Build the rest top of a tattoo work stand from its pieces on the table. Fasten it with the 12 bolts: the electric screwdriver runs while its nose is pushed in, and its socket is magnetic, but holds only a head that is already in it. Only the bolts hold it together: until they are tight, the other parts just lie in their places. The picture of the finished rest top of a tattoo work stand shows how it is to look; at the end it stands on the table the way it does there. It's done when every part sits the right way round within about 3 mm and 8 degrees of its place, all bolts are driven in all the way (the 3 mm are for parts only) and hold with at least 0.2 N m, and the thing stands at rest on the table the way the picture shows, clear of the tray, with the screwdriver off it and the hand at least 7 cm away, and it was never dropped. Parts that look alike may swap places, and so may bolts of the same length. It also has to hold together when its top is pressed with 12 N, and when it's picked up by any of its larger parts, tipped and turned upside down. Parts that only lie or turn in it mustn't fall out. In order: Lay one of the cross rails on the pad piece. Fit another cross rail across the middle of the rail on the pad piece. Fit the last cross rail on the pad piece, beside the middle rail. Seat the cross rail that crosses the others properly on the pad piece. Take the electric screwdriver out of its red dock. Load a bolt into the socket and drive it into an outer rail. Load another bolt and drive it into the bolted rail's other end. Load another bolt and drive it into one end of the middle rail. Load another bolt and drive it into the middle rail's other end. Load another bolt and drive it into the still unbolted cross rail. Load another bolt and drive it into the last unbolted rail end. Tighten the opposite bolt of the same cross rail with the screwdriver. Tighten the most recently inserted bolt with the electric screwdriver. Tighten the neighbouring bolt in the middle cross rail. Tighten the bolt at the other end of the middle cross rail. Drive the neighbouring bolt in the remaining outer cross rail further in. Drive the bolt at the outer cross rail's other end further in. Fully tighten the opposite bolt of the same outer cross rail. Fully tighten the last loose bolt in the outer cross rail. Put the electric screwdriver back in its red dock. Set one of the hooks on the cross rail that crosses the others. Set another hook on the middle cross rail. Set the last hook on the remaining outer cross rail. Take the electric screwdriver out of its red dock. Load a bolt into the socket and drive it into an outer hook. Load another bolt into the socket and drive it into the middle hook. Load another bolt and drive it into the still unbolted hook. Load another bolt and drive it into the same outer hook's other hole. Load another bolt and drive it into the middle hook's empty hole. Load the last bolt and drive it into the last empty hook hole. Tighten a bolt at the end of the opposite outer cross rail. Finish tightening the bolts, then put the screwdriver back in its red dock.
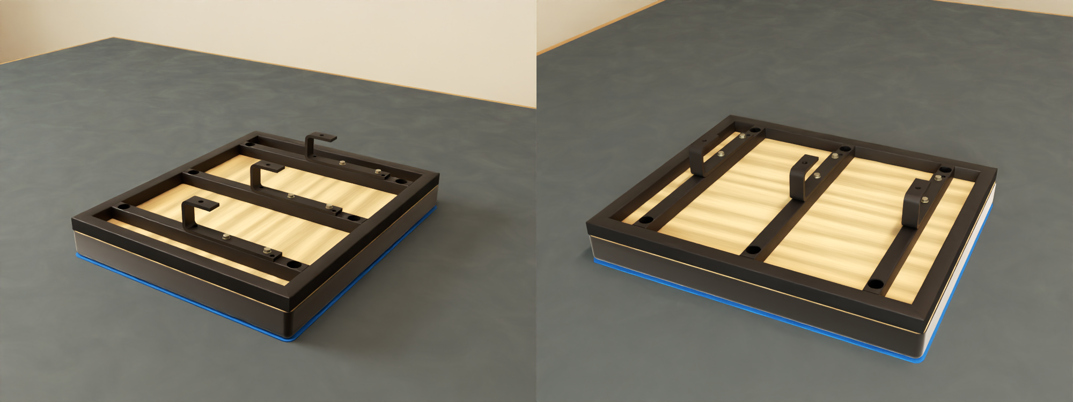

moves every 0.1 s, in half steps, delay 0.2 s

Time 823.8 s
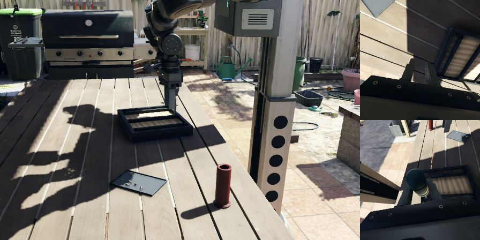C520 R497585608536563431411500454036e470521716 L493591540500600500465500594028e500497485

R502508502
R502488500
R500500500500500500500
hold
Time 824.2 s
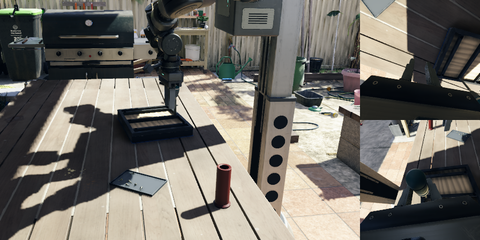C520 R497586609536563431411500454036e470521715 L493591540500600500465500594028e500497485

hold
hold
hold
hold
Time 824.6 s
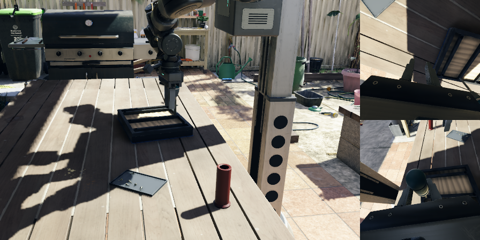C520 R497586609536563431411500454036e470521716 L493591540500600500465500594028e500497485

R500500500
R500494500500498500500
R500490500500496500500
R500490500
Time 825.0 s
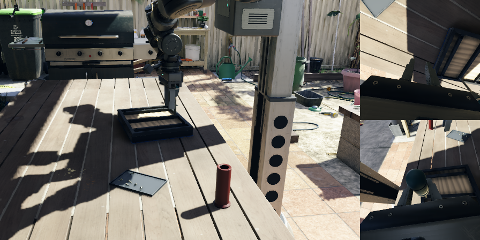C520 R497586609536563431411500454036e470521715 L493591540500600500465500594028e500497485

hold
hold
hold
hold
